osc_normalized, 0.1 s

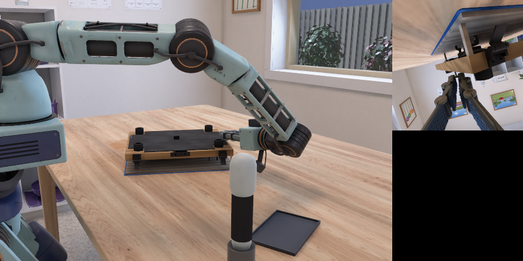R 608 76 84, -3 99 -16, -100 -3 1, 6. Base. Camera -43 -867 375, 48 84 -24, 87 -50 -1

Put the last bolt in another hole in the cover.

[0.002, -0.001, -0.004, 0.000, 0.000, 0.000, 1.00, 0.000, 0.000, 0.000]
